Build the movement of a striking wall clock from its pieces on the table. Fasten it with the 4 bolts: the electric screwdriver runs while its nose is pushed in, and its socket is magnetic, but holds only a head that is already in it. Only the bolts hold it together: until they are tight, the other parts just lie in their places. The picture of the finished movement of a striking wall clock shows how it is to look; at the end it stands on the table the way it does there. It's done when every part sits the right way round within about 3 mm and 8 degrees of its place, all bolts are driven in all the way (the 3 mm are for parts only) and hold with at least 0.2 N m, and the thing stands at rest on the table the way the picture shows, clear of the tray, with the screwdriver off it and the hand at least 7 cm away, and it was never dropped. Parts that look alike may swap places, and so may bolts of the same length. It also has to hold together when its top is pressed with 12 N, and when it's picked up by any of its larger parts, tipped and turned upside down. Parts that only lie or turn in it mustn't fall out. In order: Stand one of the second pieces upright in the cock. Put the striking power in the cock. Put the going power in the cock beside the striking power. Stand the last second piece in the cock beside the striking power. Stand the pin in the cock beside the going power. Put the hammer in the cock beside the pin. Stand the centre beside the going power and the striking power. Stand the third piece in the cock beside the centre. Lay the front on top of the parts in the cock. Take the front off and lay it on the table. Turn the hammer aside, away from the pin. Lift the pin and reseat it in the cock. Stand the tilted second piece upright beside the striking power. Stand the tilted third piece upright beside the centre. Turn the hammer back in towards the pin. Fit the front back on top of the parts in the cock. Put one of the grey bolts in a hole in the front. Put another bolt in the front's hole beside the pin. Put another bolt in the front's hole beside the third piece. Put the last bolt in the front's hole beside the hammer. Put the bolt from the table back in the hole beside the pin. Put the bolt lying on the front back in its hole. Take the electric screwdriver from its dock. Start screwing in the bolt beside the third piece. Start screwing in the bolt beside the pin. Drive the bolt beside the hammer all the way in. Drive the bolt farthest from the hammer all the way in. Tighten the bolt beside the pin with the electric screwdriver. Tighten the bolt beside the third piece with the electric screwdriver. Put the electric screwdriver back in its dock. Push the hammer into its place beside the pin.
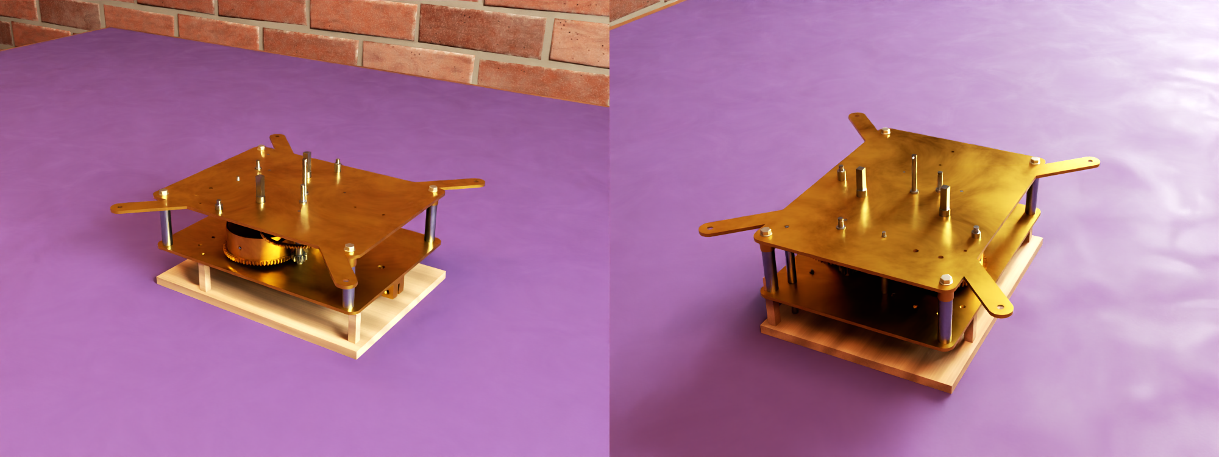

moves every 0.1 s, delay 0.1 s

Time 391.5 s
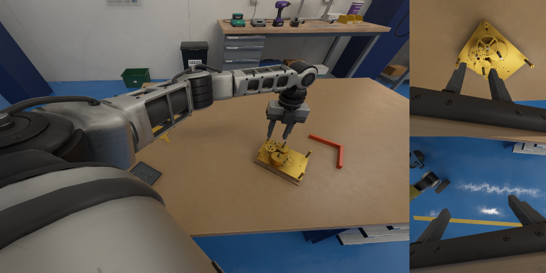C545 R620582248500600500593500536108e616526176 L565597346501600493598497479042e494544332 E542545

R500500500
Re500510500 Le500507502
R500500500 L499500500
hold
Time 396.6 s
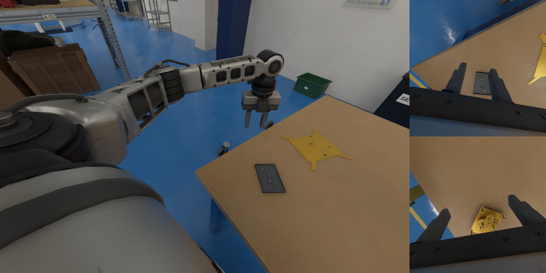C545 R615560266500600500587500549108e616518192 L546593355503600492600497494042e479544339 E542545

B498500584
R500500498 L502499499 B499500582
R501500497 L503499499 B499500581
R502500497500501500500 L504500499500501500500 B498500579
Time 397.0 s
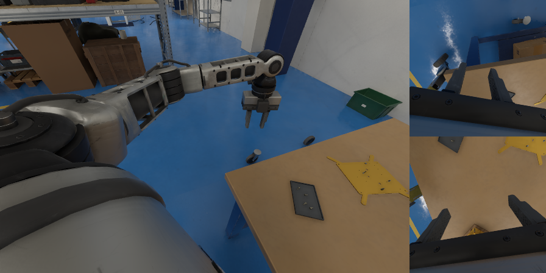C545 R615560266500600500587500549108e616518192 L546593355503600492600497494042e479544339 E542545

R501500497 L503500498 B498500576
R501499496500501500500 L504500497500501500500 B498500574
R502500495 L506500498 B498499571
R502500494500501500500 L506500498500501500500 B499499568
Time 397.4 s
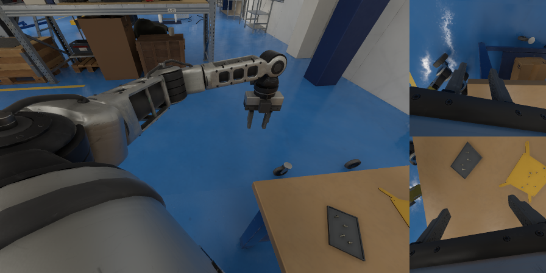C545 R615560265500600500588500548108e616518191 L548593354503600492600497493042e480544339 E542545

R502500493501502500500 L506500497500502500500 B499500564
R502500494 L507500497 B499500560
R502500493500502500500 L507500497500502500500 B499500556
R503500492 L508500496 B499500551
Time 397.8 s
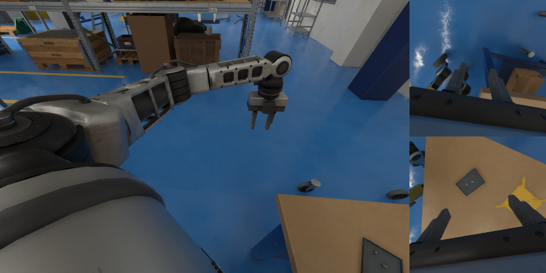C545 R616560262500600500589500546108e617519188 L551593353502600492600497491042e483544338 E542545

R503500492500502500500 L509500496500502500500 B499500546
R503500491500502500500 L510500496500502500500 B499500542
R503500490500502500500 L510500495501502500500 B499500537
R503500491500502500500 L509500495501502500500 B499500532
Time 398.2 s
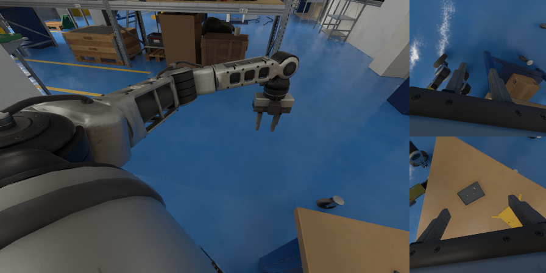C545 R618560258500600500590500543108e617519186 L555593351502600492599497488042e485544337 E542545

R503500490500502500500 L510500495500502500500 B499500526
R503500490500503500500 L511500495500502500500 B500500521
R503500489500503500500 L512500494500503500500 B500500515
R503500489500502500500 L511500494500503500500 B500500510
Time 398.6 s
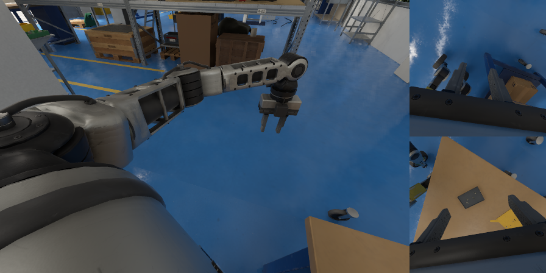C545 R619560254500600500592500539108e617520183 L559593349502600492599497484042e489544335 E542545

R503500489500502500500 L511500494500502500500
R502500490500502500500 L510499495500502500500 B498500501
R502500492500502500500 L508500496500502500500 B494500501
B490500503
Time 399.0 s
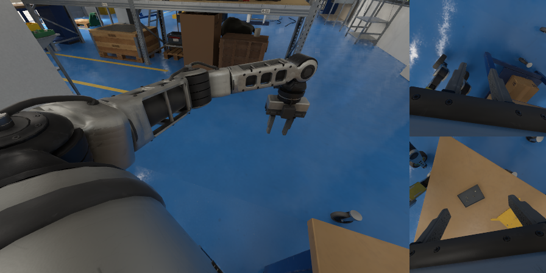C545 R620560249500600500593500537108e616520179 L564593347502600492598497481042e493543333 E542545

R499499500 B486500505
R499500502 L498500501 B482500507
R499500503500499500500 L497500501500499500500e497497502 B478500508
R499500502 L496500501 B474500509
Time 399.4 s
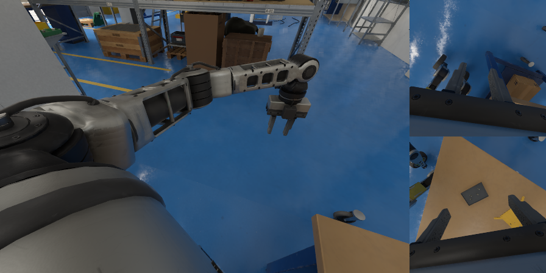C545 R620560249500600500593500536108e617520179 L564594347502600492598497480042e495543333 E542545

R499500502 L497499501 B470500510
R499500502 L498500501 B466500511
R499500502 L498500501 B463499512
R499500502500499500500 L497500501500499500500 B459499514
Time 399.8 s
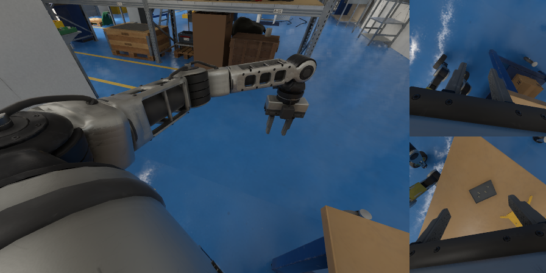C545 R620561250500600500593500537108e617520181 L563594347502600492598497481042e494543335 E542545

R500500502 L497500501 B456499515
R499499503 L496499502 B452500516
R499499503 L497499502 B449499517
R499500502500499500500 L498500501500499500500 B446499518
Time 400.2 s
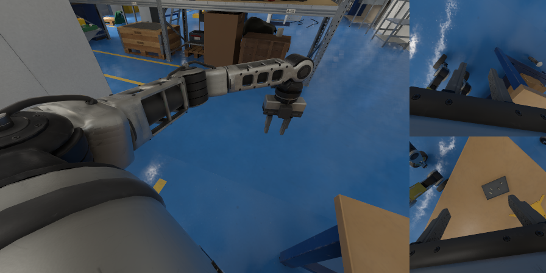C545 R619561251500600500593500538108e618520182 L561594348502600492598497482042e494543336 E542545

R499500502 L498500500 B444499519
R499500502 L498500501 B441499520
R499499502 L497500502 B438499521
R499500501 B436499522
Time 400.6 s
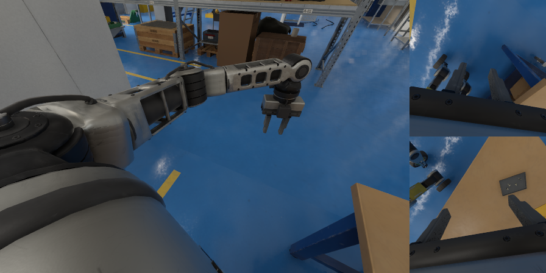C545 R619561252500600500592500539108e619520183 L561594348502600492598497483042e493543337 E542545

R499500501 L498499501500499500500 B434498523
R500500502500499500500 B432498523
L499500500 B430499523
R499500501 L499500500 B429499524
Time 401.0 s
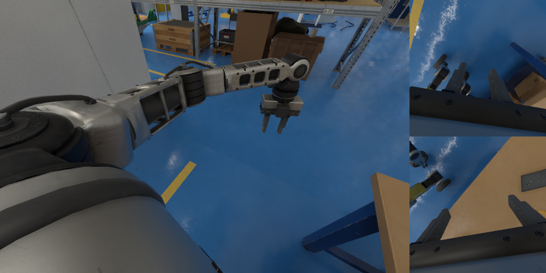C545 R619561253500600500592500539108e619520185 L560594349502600492599497484042e493543337 E542545

R499500501 L498500501 B428498525
R500500501 B426498525
B425498525
L499499500 B425498525
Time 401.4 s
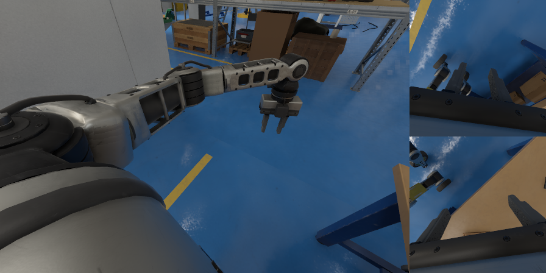C545 R619561254500600500592500539108e619520185 L559594349502600492599497484042e493544338 E542545

B426498525
R500500501 B425499525
L500500500 B425499525
B425498525
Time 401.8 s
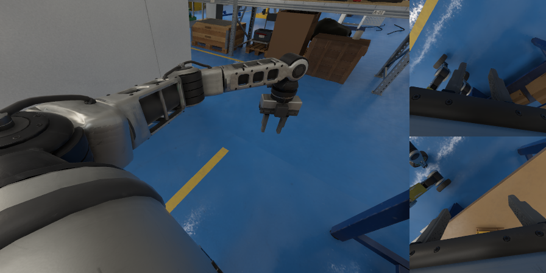C545 R619561254500600500592500539108e619520185 L559594349502600492599497484042e492543338 E542545

B426498525
B427498525
B429498525
R500500499 L501500500 B430499524
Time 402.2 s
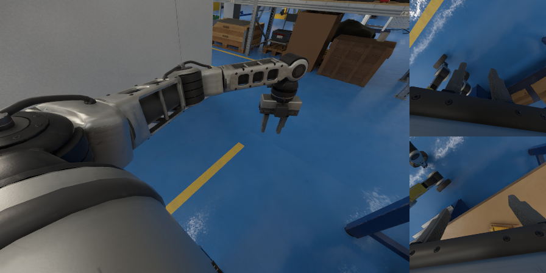C545 R619560254500600500592500539108e619520185 L559594349502600492599497484042e492544338 E542545

B431499523
R500500498 L501500499 B432499523
R501500498 L502500499 B435498522
B437499521
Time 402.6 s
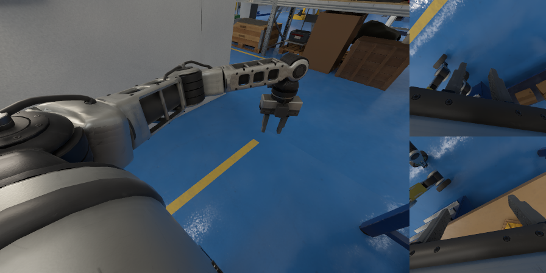C545 R619560253500600500592500539108e619520185 L560594349502600492599497484042e492543338 E542545

R502501499 L502500499 B439499520
R501500498 L501500499 B442499520
R501500498500501500500 L502500499500501500500 B445499519
R501501499 L503501499 B447499518
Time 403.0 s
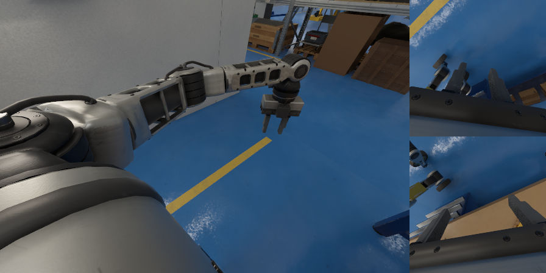C545 R619560253500600500592500539108e619520184 L560594349502600492599497484042e493544337 E542545

R501500498 L502500499 B450499517
R500500497 L502500499 B454499516
R501500498 L503500499 B457500514
R501501498500501500500 L503501499500501500500 B461500513
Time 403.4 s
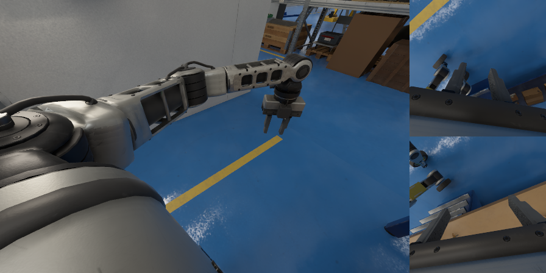C545 R619560252500600500592500538108e618521183 L561594348502600492598497483042e493543336 E542545

R501500498 L502500499 B464500512
R501500498 L503500499 B468499511
R501500498 L504500499 B472499510
R501500497 L503500498500501500500 B476500508
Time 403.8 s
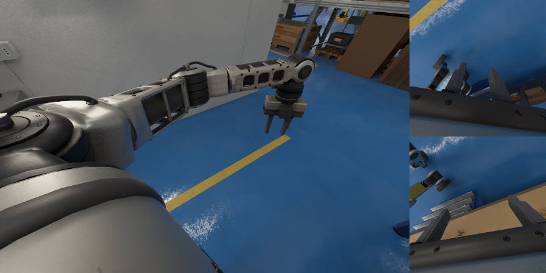C545 R620560251500600500593500538108e617521181 L563594347502600492598497482042e493543335 E542545

R501500497500501500500 L502501499 B480500507
R501500498 L502501499 B484500505
R501501498 L503500499500501501500 B488500504
R501501497500501501500 L504500498 B492500503
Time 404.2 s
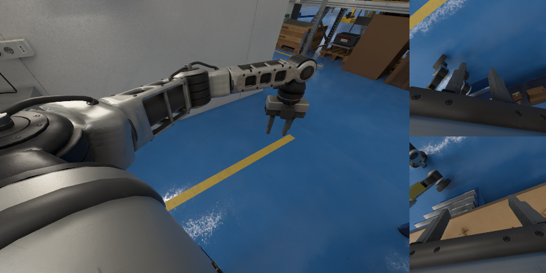C545 R620560249500600500593500537108e617521180 L564594347502600492598497481042e493543334 E542545

R501500498 L503500498 B496500501
R502500496500501500500 L504501498500501500500 B499500497
R502500494500501500500 L507501497 B500500489
R502500489500503500500 L511500493500502500500 B500500478
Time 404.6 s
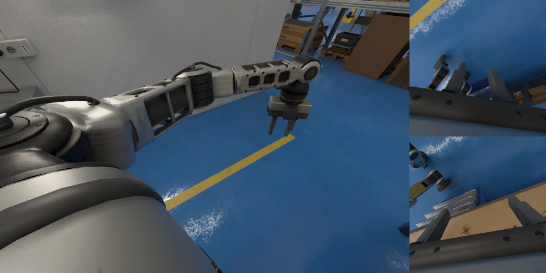C545 R620560248500600500593500536108e616521178 L565594346501600492598497479042e494543332 E542545

R503500483500504500500 L516499490500504500500 B500500468
R504500480500504500500 L519499488500505500500 B500500459
R503500481500504500500 L518500488500504500500 B500500450
R502500482500504500500 L517500489501504500500 B499500442
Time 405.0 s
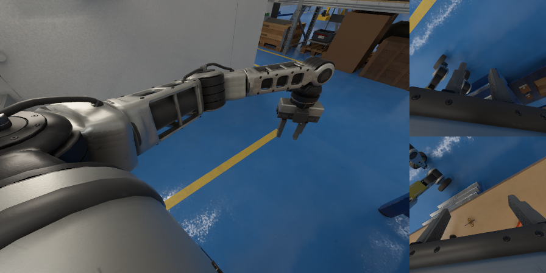C545 R622561241500600500595500530108e616522174 L572594342501600492597497474042e499542329 E542545

R502500483500504500500 L516500490501504500500 B499500436
R502500485500503500500 L514499490500503499500 B500500431
R502500488500503500500 L511500492500503499500 B500500426
R501500490 L509500493 B500500423
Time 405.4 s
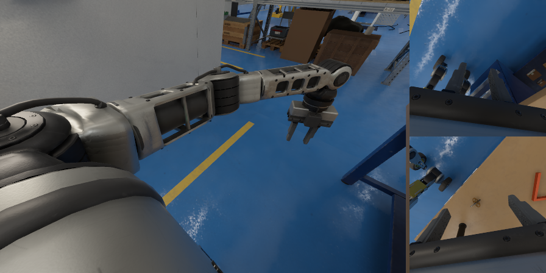C545 R622561234500600500597500525108e614523169 L579594337501600492595497469042e505541324 E542545

R500500491500502500500 L508500494500502500500 B500500421
R500500494 L505500496 B500500421
R500500497 L502500498 B500500422
R500500500 B500500424
